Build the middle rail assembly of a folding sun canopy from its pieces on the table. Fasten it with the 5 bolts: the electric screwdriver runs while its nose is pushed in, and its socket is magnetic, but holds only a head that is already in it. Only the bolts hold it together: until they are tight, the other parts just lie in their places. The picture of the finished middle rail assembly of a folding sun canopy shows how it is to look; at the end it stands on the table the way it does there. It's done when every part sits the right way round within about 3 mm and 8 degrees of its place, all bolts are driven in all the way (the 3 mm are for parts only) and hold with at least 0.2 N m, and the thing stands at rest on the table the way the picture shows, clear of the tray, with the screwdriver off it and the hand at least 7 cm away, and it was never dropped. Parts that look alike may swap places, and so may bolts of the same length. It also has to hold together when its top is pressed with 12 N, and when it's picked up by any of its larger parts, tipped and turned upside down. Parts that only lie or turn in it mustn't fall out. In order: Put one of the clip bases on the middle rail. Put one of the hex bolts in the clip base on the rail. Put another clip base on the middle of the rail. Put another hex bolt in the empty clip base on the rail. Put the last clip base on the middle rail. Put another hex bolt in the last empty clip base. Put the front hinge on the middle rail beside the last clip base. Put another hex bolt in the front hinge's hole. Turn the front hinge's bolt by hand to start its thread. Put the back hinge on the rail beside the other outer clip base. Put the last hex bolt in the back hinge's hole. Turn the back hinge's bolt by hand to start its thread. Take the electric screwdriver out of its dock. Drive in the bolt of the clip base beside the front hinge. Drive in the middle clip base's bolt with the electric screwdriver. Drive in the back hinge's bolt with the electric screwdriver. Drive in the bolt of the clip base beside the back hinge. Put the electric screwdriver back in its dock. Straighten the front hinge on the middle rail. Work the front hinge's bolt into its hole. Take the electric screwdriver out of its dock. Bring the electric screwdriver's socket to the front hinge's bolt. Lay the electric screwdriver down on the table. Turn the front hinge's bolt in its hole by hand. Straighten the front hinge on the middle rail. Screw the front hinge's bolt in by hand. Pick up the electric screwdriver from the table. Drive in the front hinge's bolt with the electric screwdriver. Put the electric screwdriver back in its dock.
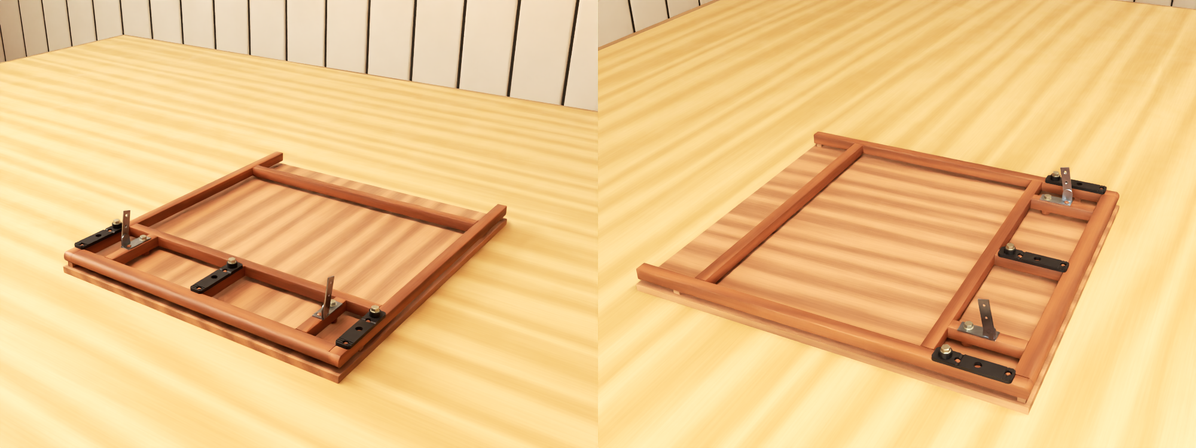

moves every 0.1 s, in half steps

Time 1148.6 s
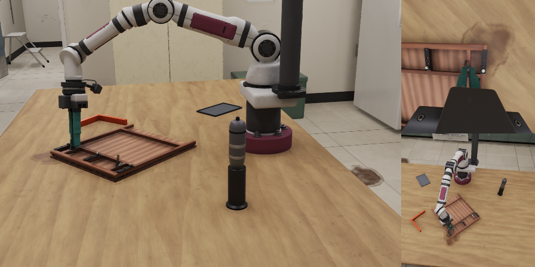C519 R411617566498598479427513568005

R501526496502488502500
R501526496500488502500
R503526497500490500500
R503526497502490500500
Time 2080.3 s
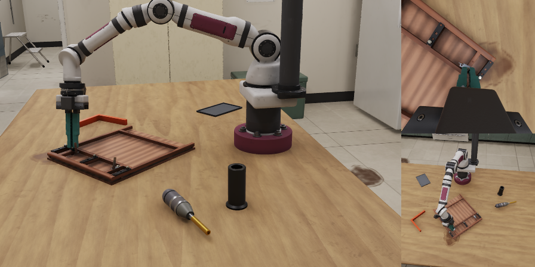C519 R409617564496597477401499516005

hold
R503522495500496498500
hold
R504522493500494500500
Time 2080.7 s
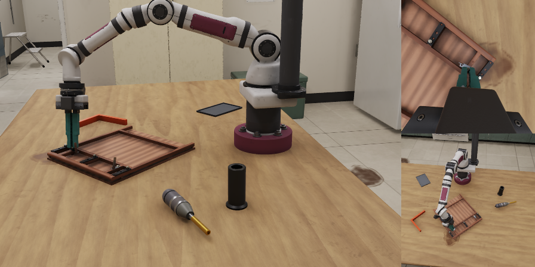C519 R409617564496597477401500515005

hold
hold
R503522495500496500500
hold
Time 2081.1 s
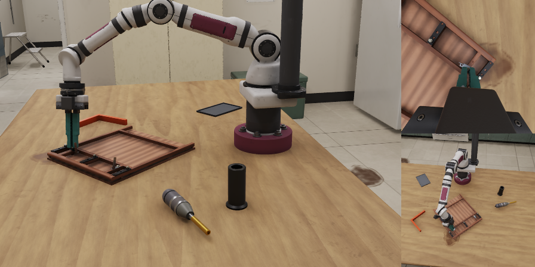C519 R409617564496597477401499513005

R503522495500496500500
R505522495500494500500
hold
R503522495500496498500
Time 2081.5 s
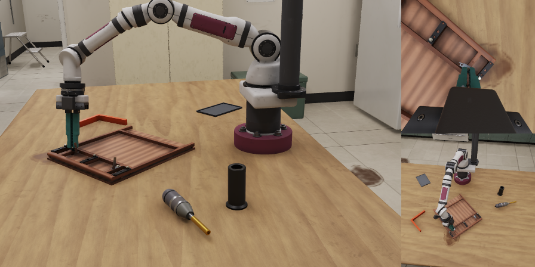C519 R409617564496597477401498511005

R503522495500496498500
hold
R504522493500496500500
hold
